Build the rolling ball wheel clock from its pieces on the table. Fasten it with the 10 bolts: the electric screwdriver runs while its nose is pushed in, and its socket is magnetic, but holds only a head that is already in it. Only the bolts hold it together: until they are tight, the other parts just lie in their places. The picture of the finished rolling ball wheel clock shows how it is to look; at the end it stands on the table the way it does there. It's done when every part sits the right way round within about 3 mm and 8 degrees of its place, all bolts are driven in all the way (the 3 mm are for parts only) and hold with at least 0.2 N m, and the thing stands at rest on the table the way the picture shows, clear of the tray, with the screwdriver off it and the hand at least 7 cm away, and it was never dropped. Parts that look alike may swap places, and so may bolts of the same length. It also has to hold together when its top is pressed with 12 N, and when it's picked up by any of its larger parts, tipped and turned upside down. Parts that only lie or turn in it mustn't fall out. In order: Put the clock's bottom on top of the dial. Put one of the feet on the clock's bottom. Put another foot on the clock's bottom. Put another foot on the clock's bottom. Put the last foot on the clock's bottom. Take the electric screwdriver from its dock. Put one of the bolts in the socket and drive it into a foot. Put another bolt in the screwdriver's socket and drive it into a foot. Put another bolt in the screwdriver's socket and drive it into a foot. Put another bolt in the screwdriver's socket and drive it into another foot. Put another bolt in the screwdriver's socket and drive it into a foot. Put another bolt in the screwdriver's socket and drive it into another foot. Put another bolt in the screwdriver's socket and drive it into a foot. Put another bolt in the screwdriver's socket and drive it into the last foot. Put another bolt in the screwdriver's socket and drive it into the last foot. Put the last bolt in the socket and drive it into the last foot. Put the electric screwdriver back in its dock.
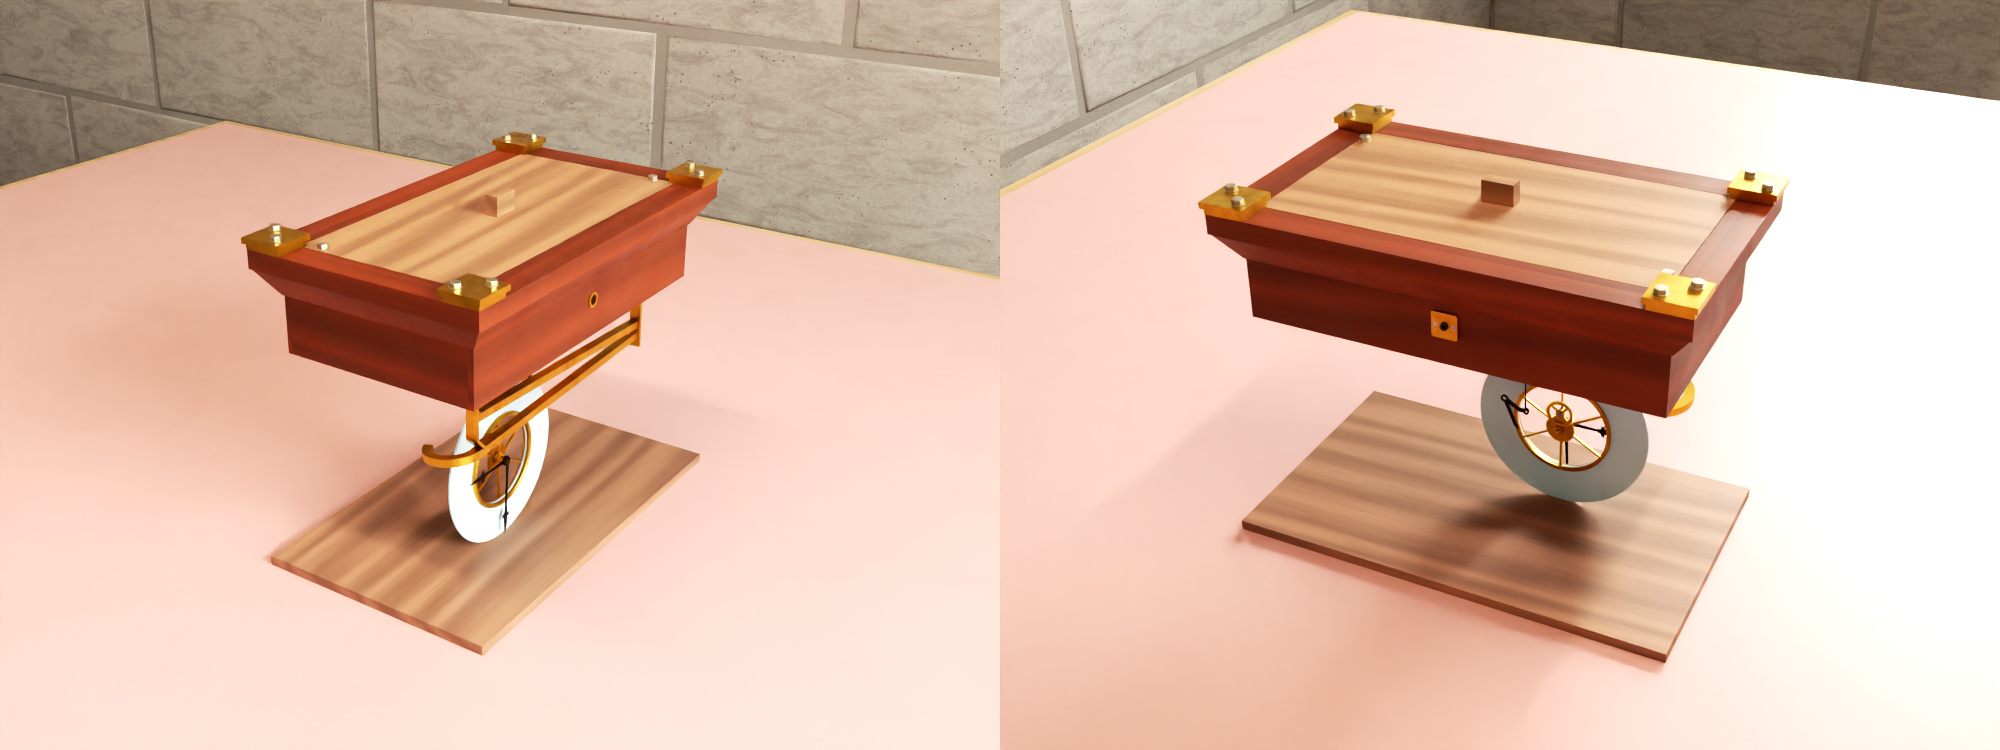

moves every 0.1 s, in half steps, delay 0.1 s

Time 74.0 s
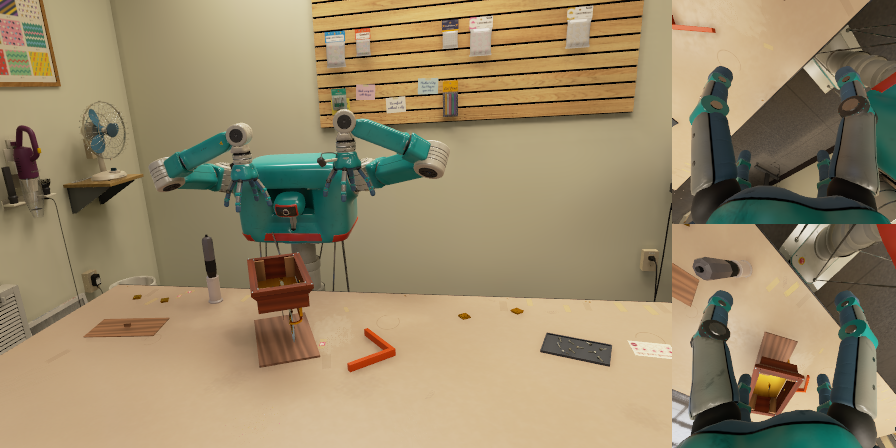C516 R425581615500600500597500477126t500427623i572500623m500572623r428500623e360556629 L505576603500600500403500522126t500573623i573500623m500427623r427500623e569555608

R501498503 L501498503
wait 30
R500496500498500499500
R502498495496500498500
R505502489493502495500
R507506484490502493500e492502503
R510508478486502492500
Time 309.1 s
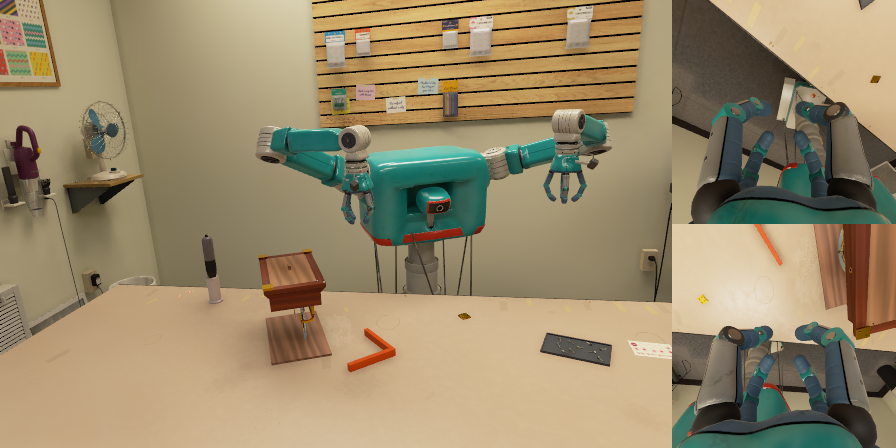C516 R502585566500600500445500584038t500474623i525500623m500526623r475500623e446537612 L652586576500600500456499410039t500526623i526500623m500474623r474500623e702552625

R479498508 L480496491 B520491442
R494498499 L492496503 B520488450
R502496490502498501500 L505498509500496500500 B519486455
R504496486502496501500 L509498510500494500500 B517484459
R504498486500494500500e509490489 L508498512500494500500 B513482468
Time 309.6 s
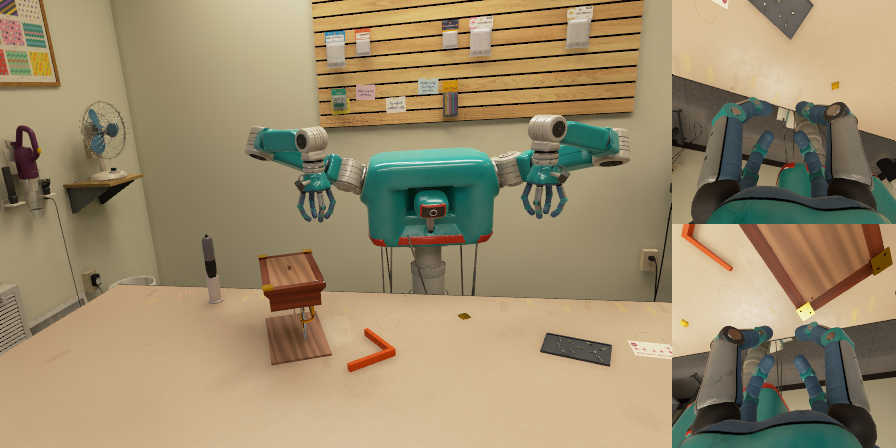C516 R478585576500600501469499595038t500474623i525500623m500526623r475500623e437537636 L625586546500600500434500425039t500526623i526500623m500474623r474500623e687552578

R510498483500492500500 L515496515500494500500 B509480481
R518494475499490502500 L527496518500492500500 B505478494
R521496468500490500500 L534496522500490500500 B500477508
R522496470498490499500 L535496524499490502500
R515496487 L521496516497494501500
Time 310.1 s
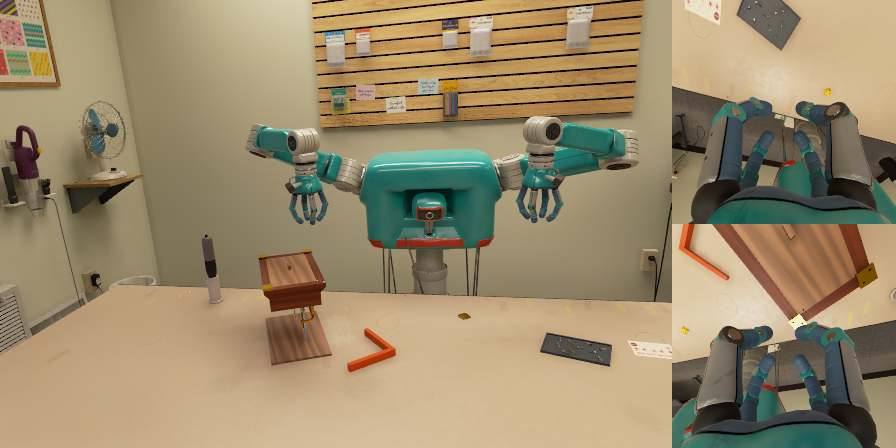C516 R478585569500600500465500594038t500474623i525500623m500526623r475500623e440535631 L626586544499600500436499423039t500526623i526500623m500474623r474500623e690552574

R500496504500500500500 L498496504500500500500
R491498509500504500500 L487498494
R495498507 L492498494500502500500
R498496505
L500496504
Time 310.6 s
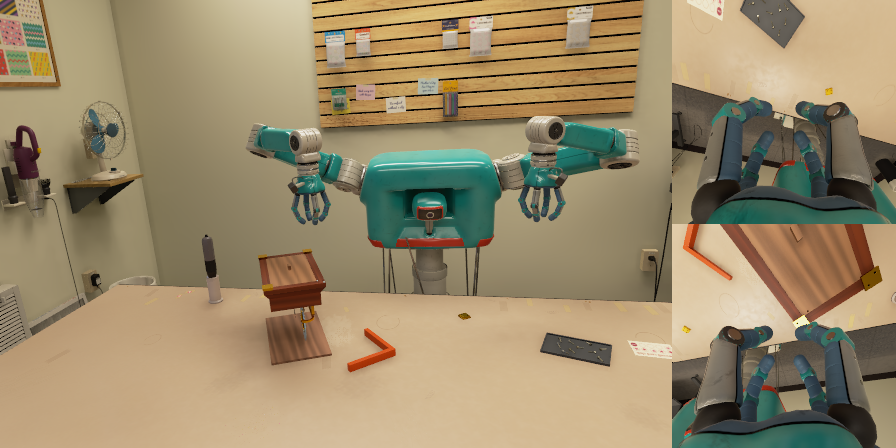C516 R477585570500600500467500594038t500474623i525500623m500526623r475500623e440535633 L625586544499600499436499423039t500526623i526500623m500474623r474500623e689552574

R501496503
R503498499 L503498503
R503498497500498500500
R498496504500500500500 L499496502 B500500500
R498496505 L497496501
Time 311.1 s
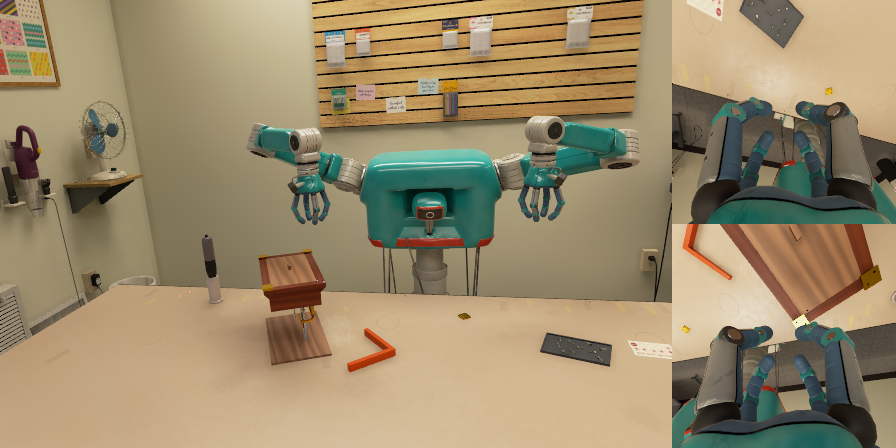C516 R477585571500600500467500594038t500474623i525500623m500526623r475500623e440535632 L625586544499600499436499424039t500526623i526500623m500474623r474500623e689552573

hold
hold
hold
hold
hold
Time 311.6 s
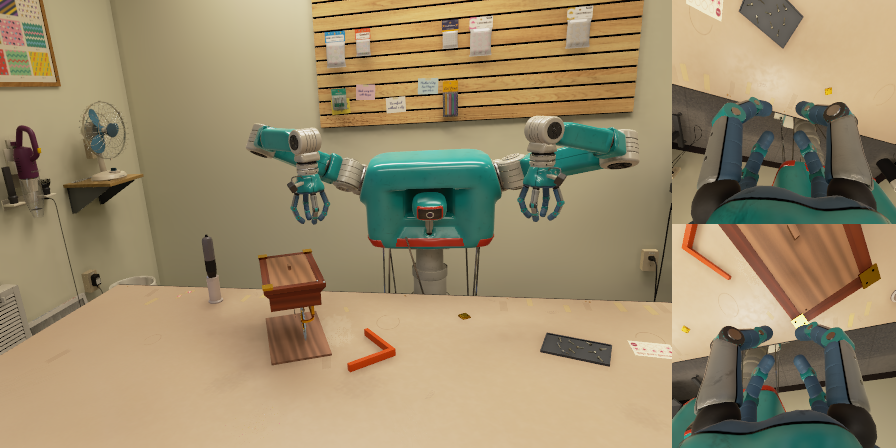C516 R477585571500600500467500594038t500474623i525500623m500526623r475500623e440535633 L625586544499600499435499424039t500526623i526500623m500474623r474500623e689552573

hold
hold
hold
hold
hold
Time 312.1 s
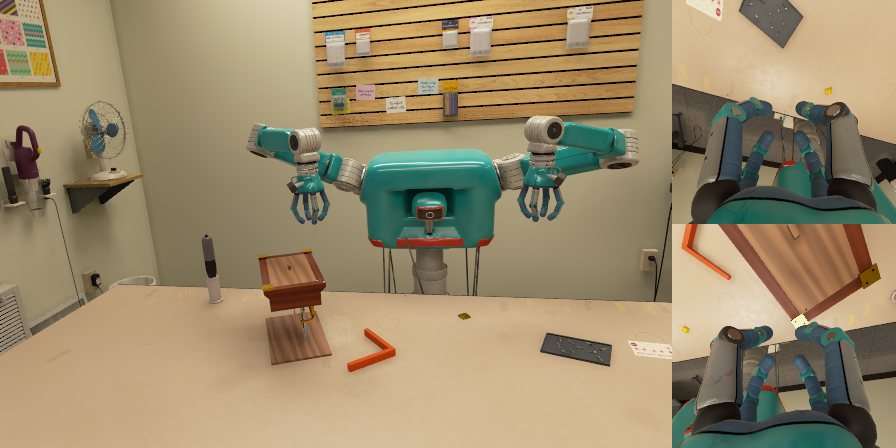C516 R477585571500600500467500594038t500474623i525500623m500526623r475500623e440535633 L625586544499600499435499424039t500526623i526500623m500474623r474500623e689552573

hold
hold
hold
hold
hold
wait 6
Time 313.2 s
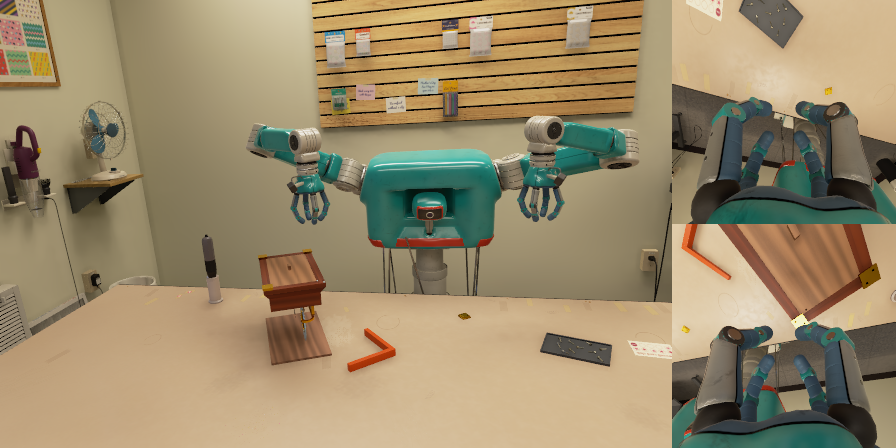C516 R477585571500600500467500594038t500474623i525500623m500526623r475500623e440535633 L625586544499600499435499424039t500526623i526500623m500474623r474500623e689552573

hold
hold
hold
hold
hold
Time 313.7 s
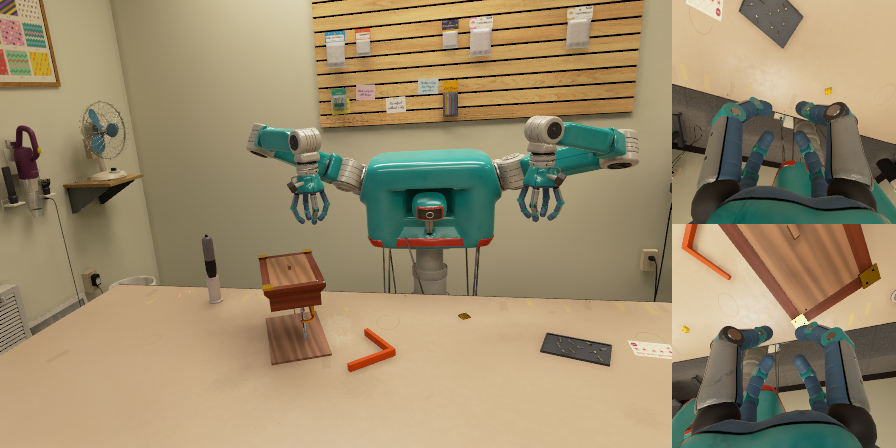C516 R477585571500600500467500594038t500474623i525500623m500526623r475500623e440535633 L625586544499600499435499424039t500526623i526500623m500474623r474500623e689552573

hold
hold
hold
hold
hold
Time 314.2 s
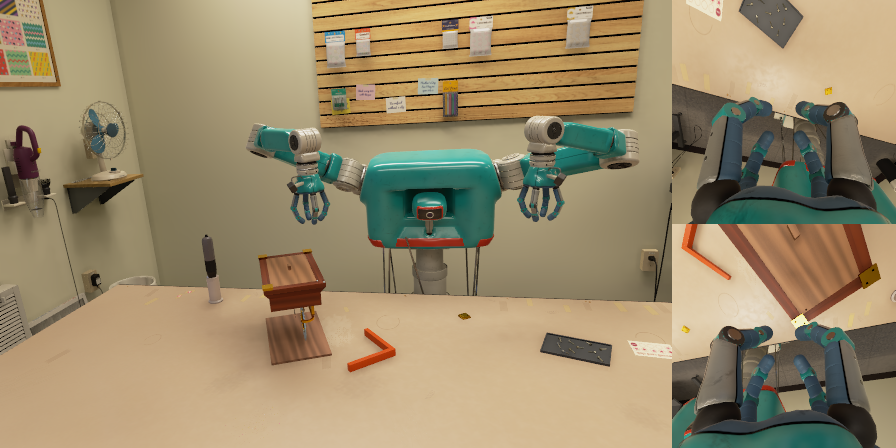C516 R477585571500600500467500594038t500474623i525500623m500526623r475500623e440535633 L625586544499600499435499424039t500526623i526500623m500474623r474500623e689552573

hold
hold
hold
hold
hold
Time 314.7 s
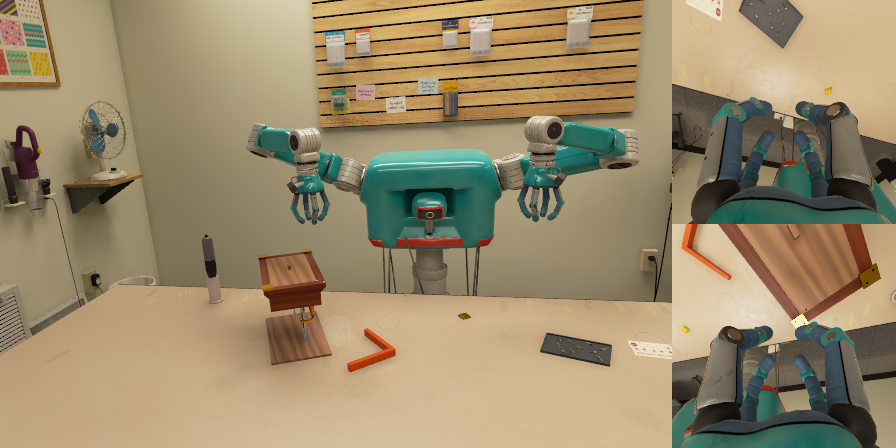C516 R477585571500600500467500594038t500474623i525500623m500526623r475500623e440535633 L625586544499600499435499424039t500526623i526500623m500474623r474500623e689552573

hold
hold
hold
hold
hold
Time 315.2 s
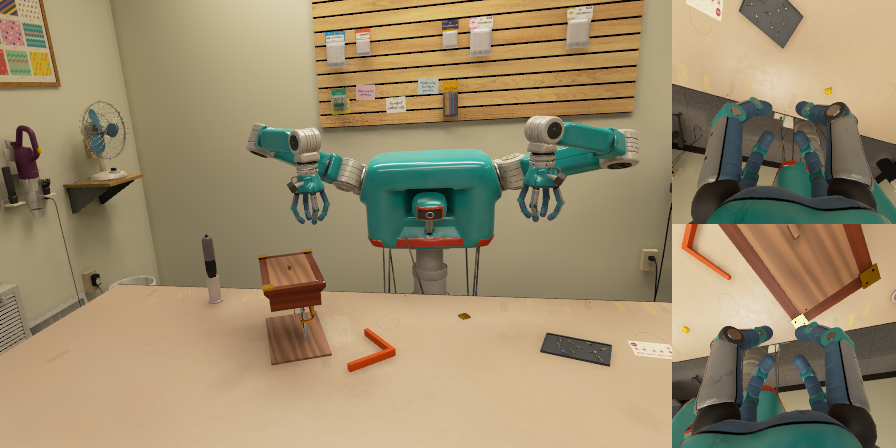C516 R477585571500600500467500594038t500474623i525500623m500526623r475500623e440535633 L625586544499600499435499424039t500526623i526500623m500474623r474500623e689552573

hold
hold
L499500502
L494506504500502500500
L483518508500504500500
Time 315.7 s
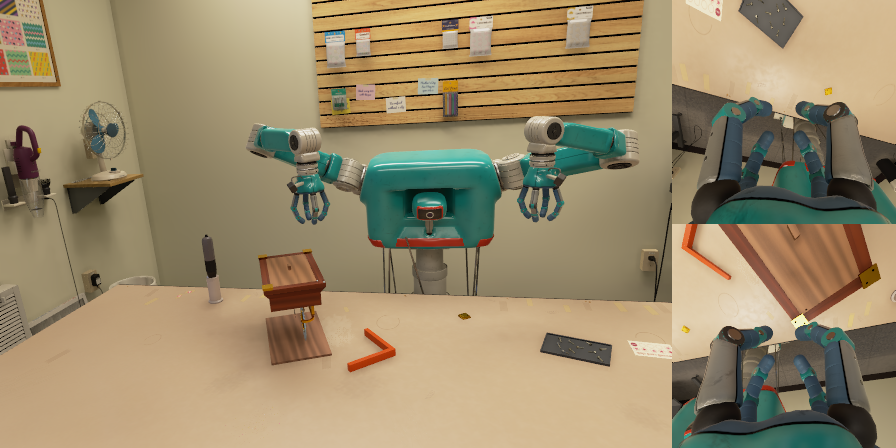C516 R477585571500600500467500594038t500474623i525500623m500526623r475500623e440535633 L624587544499600499435499424039t500526623i526500623m500474623r474500623e688552573

L471534516500506500500
L462548522500508500500
L453558527500510500500
L448566528500510500500
L447572525500512500500
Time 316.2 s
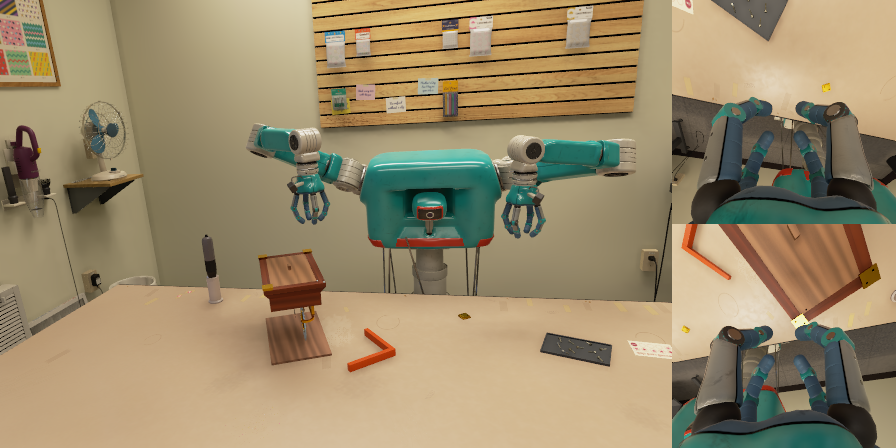C516 R477585571500600500467500594038t500474623i525500623m500526623r475500623e440535633 L613602550500600500429499429039t500526623i526500623m500474623r474500623e683558567

L448572523500512500500
L446568524500510500500
L443568525500512500500
L442570527500512500500
L444570528500510500500
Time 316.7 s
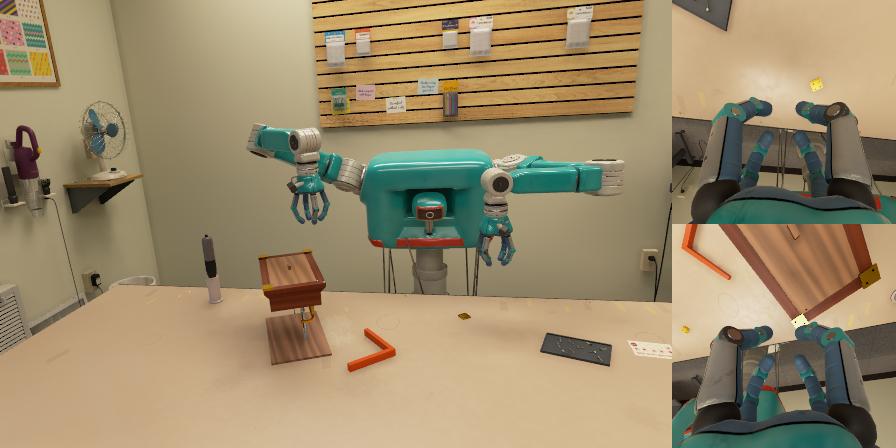C516 R477585571500600500467500594038t500474623i525500623m500526623r475500623e440535633 L597622556500600500422500438039t500526623i526500623m500474623r474500623e670570559

L447572527499510502500
L452574525499512502500e449542486
L457570523500510500500
L463562519500508500500
L473552512500506500500
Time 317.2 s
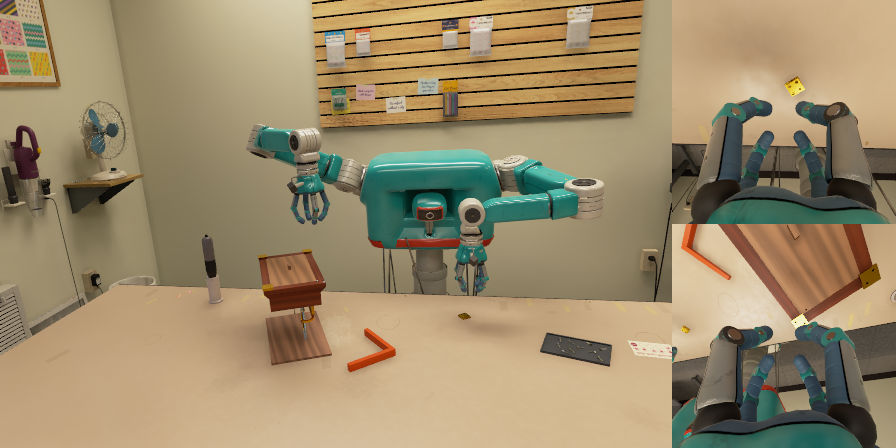C516 R477585571500600500467500594038t500474623i525500623m500526623r475500623e440535633 L584643562500600500416500446039t500526623i526500623m500474623r474500623e656582555

L483542508499504502500
L492528503
L497516503
L499506502
hold
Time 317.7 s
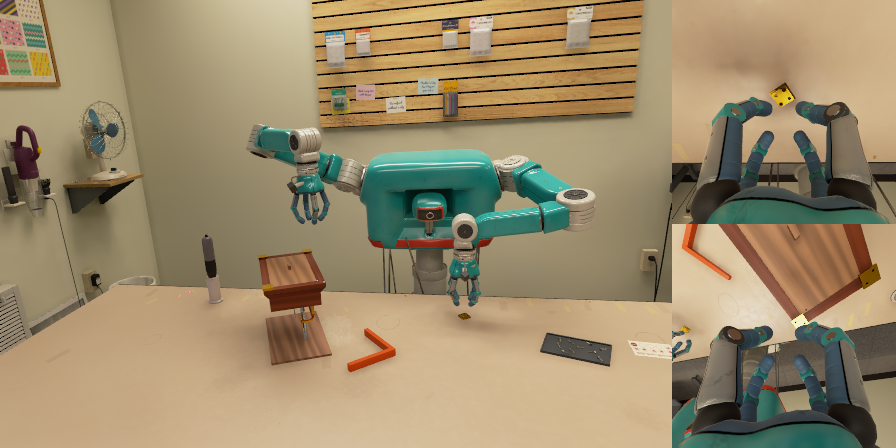C516 R477585571500600500467500594038t500474623i525500623m500526623r475500623e440535633 L582651563500600500415500447039t500526623i526500623m500474623r474500623e653587555

hold
hold
hold
hold
hold
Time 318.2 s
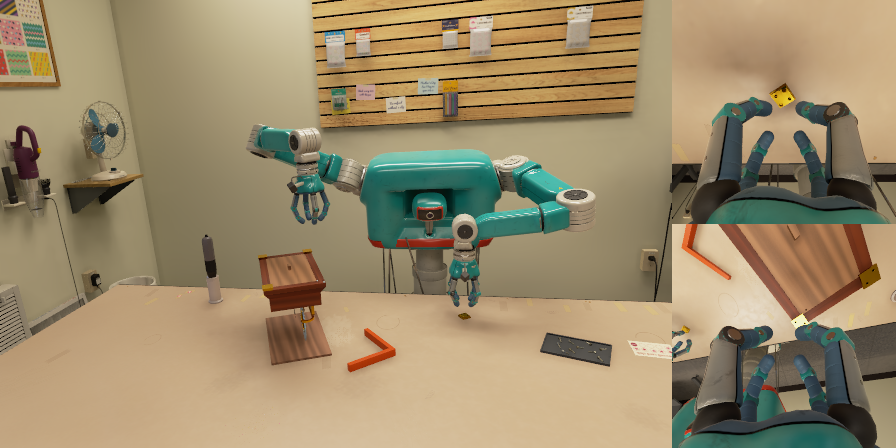C516 R477585571500600500467500594038t500474623i525500623m500526623r475500623e440535633 L582651563500600500415500447039t500526623i526500623m500474623r474500623e653587555

hold
hold
hold
hold
hold
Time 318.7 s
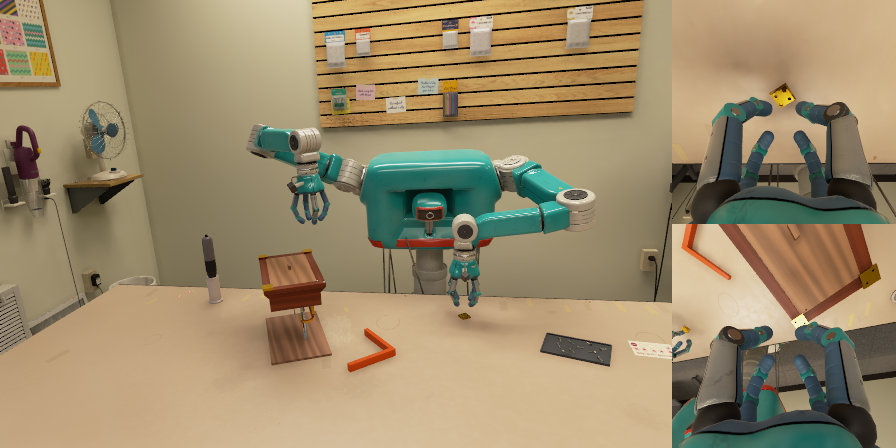C516 R477585571500600500467500594038t500474623i525500623m500526623r475500623e440535633 L582651563500600500415500447039t500526623i526500623m500474623r474500623e653587555

hold
hold
hold
hold
hold
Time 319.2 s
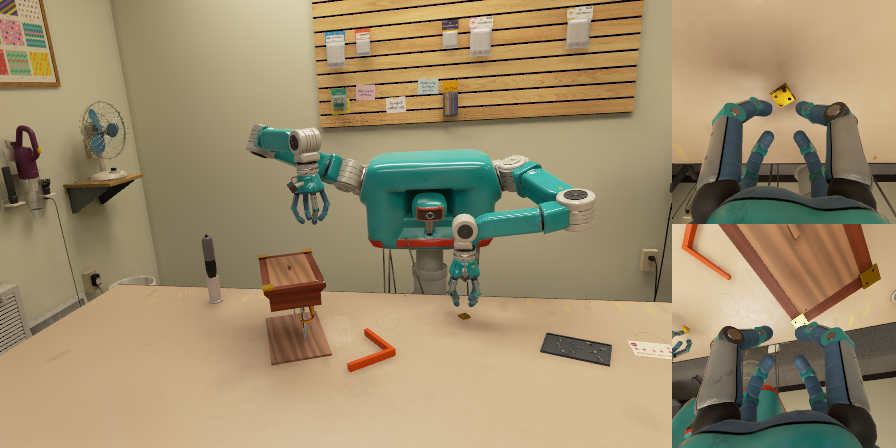C516 R477585571500600500467500594038t500474623i525500623m500526623r475500623e440535633 L582651563500600500415500447039t500526623i526500623m500474623r474500623e653587555

hold
hold
hold
hold
hold
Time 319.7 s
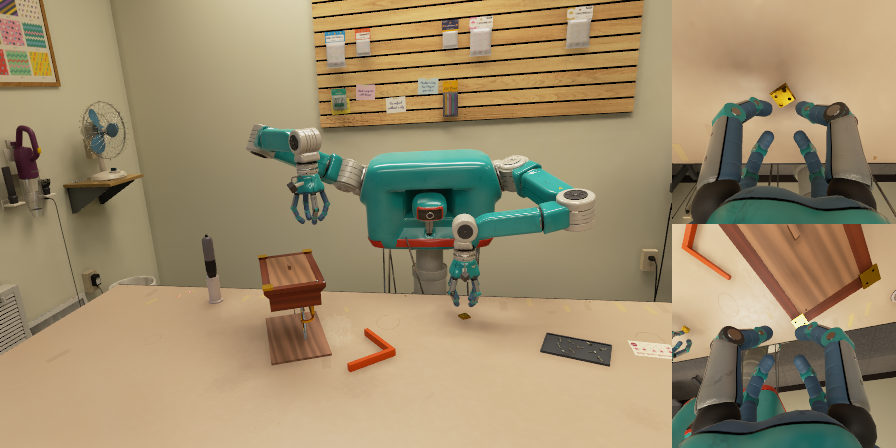C516 R477585571500600500467500594038t500474623i525500623m500526623r475500623e440535633 L582651563500600500415500447039t500526623i526500623m500474623r474500623e653587555

hold
hold
hold
hold
hold
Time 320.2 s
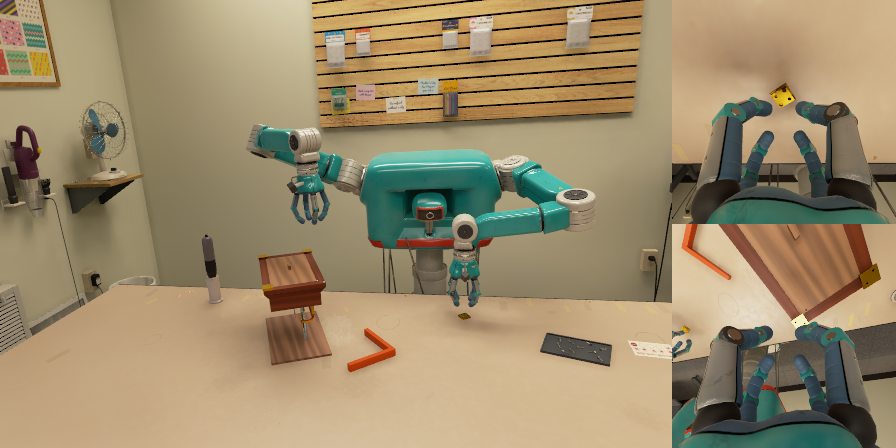C516 R477585571500600500467500594038t500474623i525500623m500526623r475500623e440535633 L582651563500600500415500447039t500526623i526500623m500474623r474500623e653587555

hold
hold
hold
hold
hold
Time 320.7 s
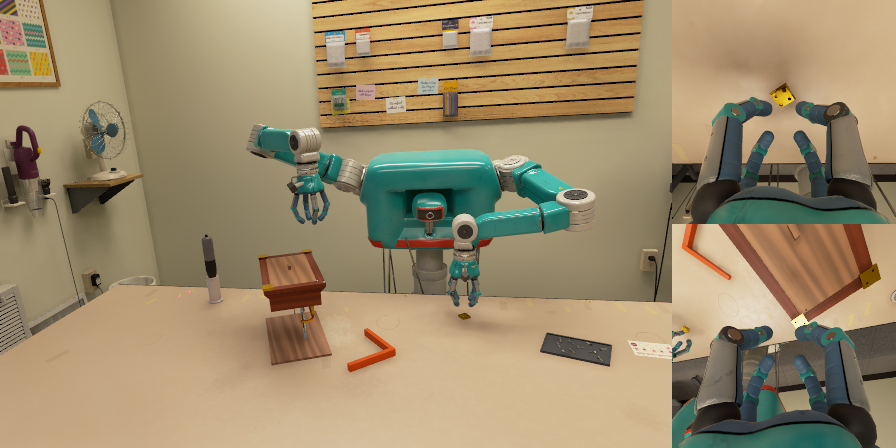C516 R477585571500600500467500594038t500474623i525500623m500526623r475500623e440535633 L582651563500600500415500447039t500526623i526500623m500474623r474500623e653587555

hold
hold
hold
hold
hold
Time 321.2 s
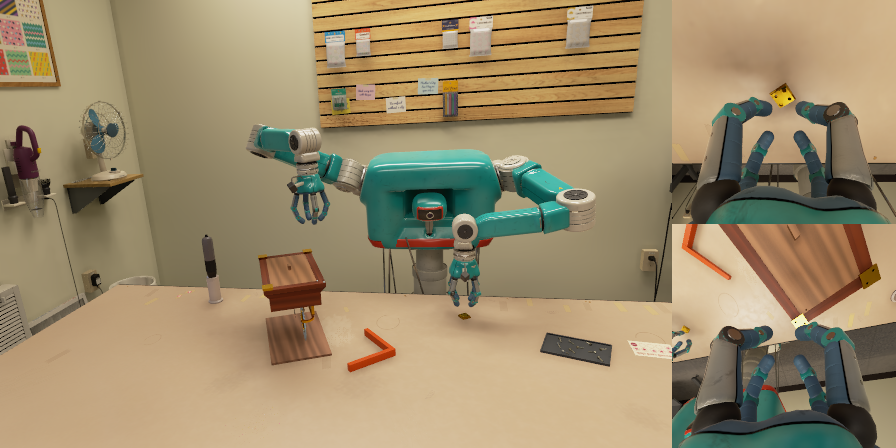C516 R477585571500600500467500594038t500474623i525500623m500526623r475500623e440535633 L582651563500600500415500447039t500526623i526500623m500474623r474500623e653587555

hold
hold
hold
hold
hold
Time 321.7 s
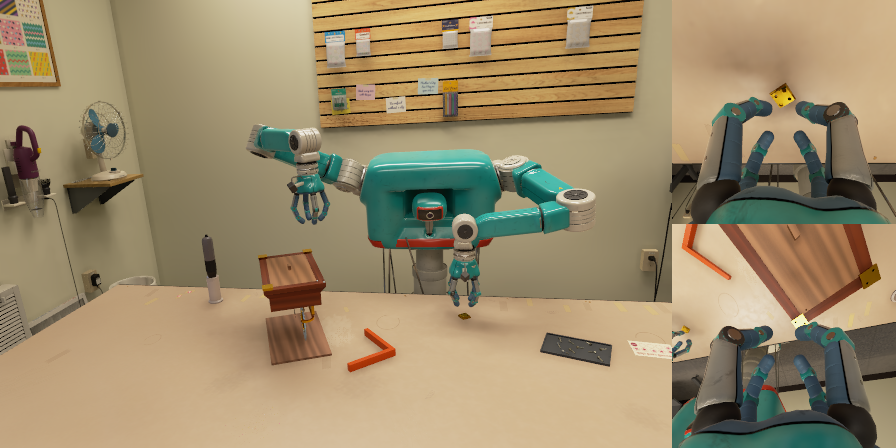C516 R477585571500600500467500594038t500474623i525500623m500526623r475500623e440535633 L582651563500600500415500447039t500526623i526500623m500474623r474500623e653587555

hold
hold
hold
hold
Lt500497500i498500500m500503500r503500500
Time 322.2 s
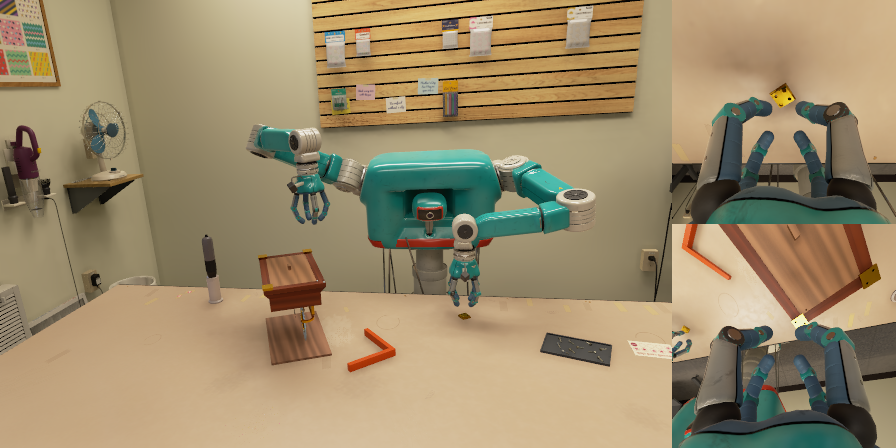C516 R477585571500600500467500594038t500474623i525500623m500526623r475500623e440535633 L582651563500600500415500447039t500526623i526500623m500474623r474500623e653587555

L500502496500508500500t500497499i497500499m500504499r504500499
L498510490498518499500t500496499i495500499m500506498r506500498
L498520486498526499500t500496499i495500499m500506498r506500498
L498526484500528500500t500497499
L498524490500520500500
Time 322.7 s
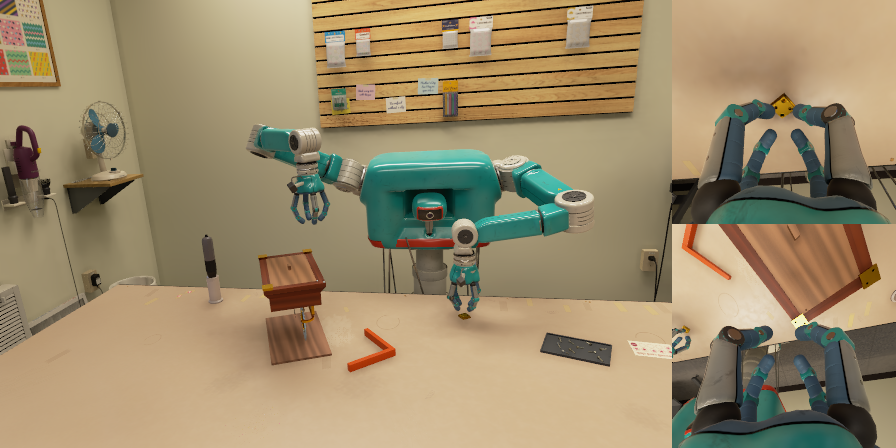C516 R477585571500600500467500594038t500474623i525500623m500526623r475500623e440535633 L581655560500600500407500463028t500521622i521500622m500480622r481500622e652589555

L499520497500508500500t500502501i502500502m500497502r497500502
L500514500t500502501i502500501
L502508501i502500501
L501502503r498500500
L499500502t500498500i498500500m500503500r502500500
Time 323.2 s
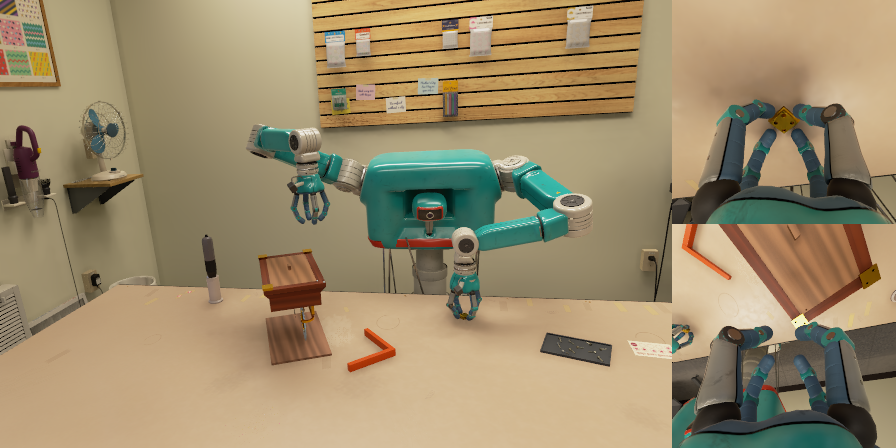C516 R477585571500600500467500594038t500474623i525500623m500526623r475500623e440535633 L581659559500600500406500466031t500522623i522500623m500478623r479500623e652591556

Lt500490500i489500500m500511500r511500500
Lt500498499i497500499m500504499r503500499
Lt500497499i494500498m500507498r506500498
Lt500497498i494500497m500510496r506500497
Li494500498m500508498
hold
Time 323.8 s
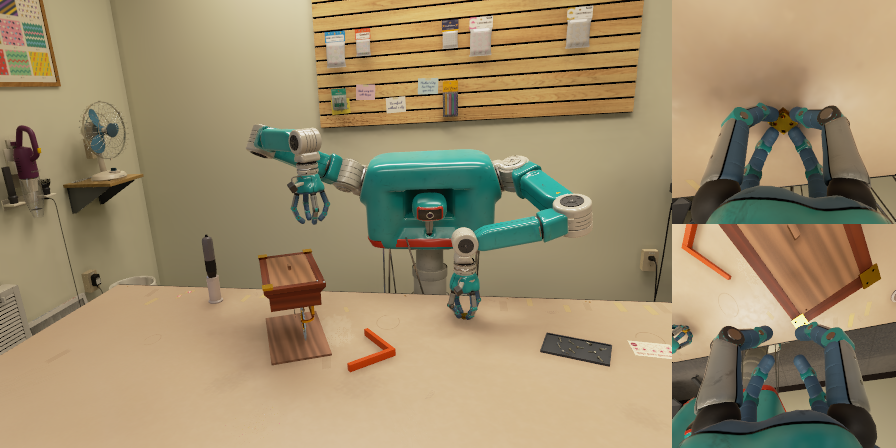C516 R477585571500600500467500594038t500474623i525500623m500526623r475500623e440535633 L581660559500600500406500466019t500516622i516500622m500483623r485500622e652591556

Lt500498500
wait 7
Lt500496498i492500497m500509496r508500497
L499496502t500490495i485500493m500517492r515500493
L499494502t500486492i479500488m500523487r521500488
L499494502t500489495i482500491m500519490r517500491
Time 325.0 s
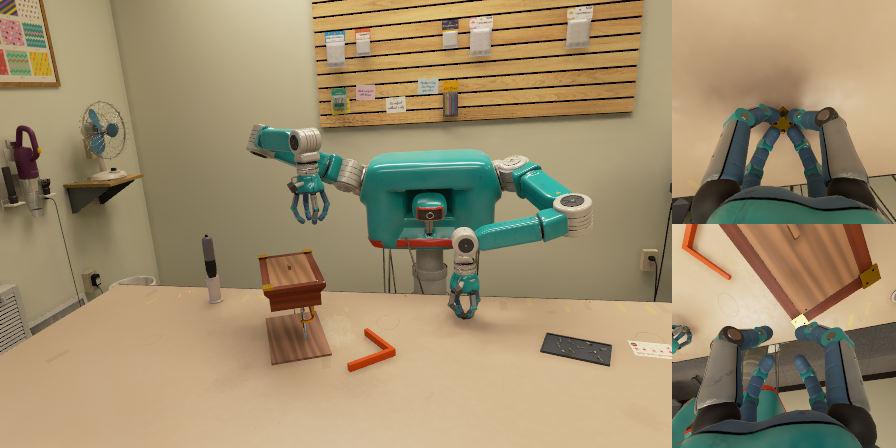C516 R477585571500600500467500594038t500474623i525500623m500526623r475500623e440535633 L581659559500600500406500466012t500511620i513500621m500486622r488500621e652590556

L500496500t500496498i489500494m500513493r511500494
L498492499t500495498i487500494m500514493r512500494
L497490501t500494497i486500493m500515492r513500493
L499486502t500493496i485500491m500515491r514500491
L501486503t500492495i484500490m500516490r516500490
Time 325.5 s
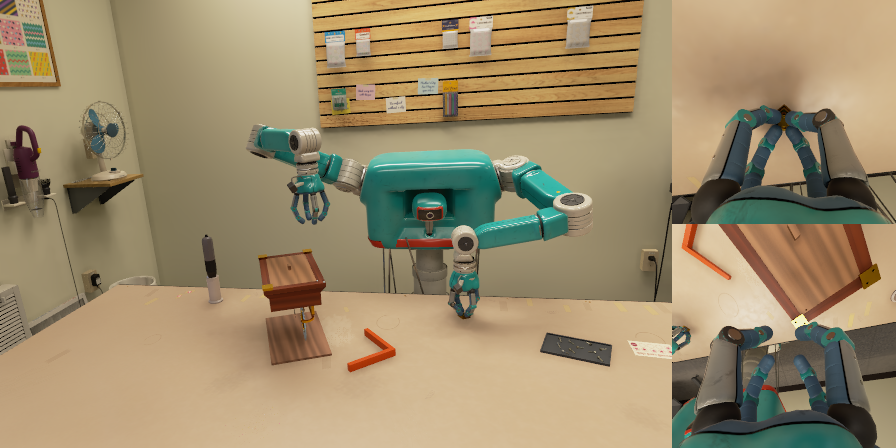C516 R477585571500600500467500594038t500474623i525500623m500526623r475500623e440535633 L581657559500600500406500466010t500511621i513500622m500488622r488500622e652590555

L502490501t500491495i483500490m500517490r517500490
Lt500490494i481500489m500518489r518500489
Li480500488m500519488r519500488
Lt500489493i480500487m500520487r520500487
hold
